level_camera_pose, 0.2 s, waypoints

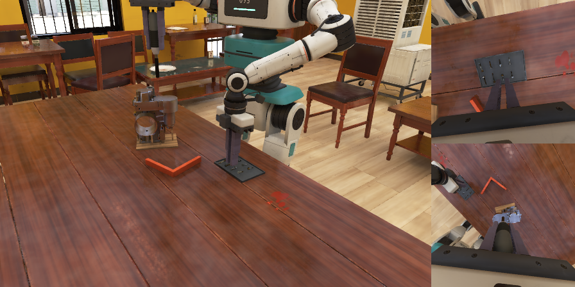R -194 191 1105, -1 100 0, -98 -1 21, 30. L 54 512 920, -3 100 -1, 56 1 -83, 12. Base. Camera 553, 0 44 90, 100 -1 0
R451548526499600500402499521030 L514628480497600499556501417012 B500500500

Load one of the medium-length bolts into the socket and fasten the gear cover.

R451548526499600500402499521000 L514631480497600499556500417012
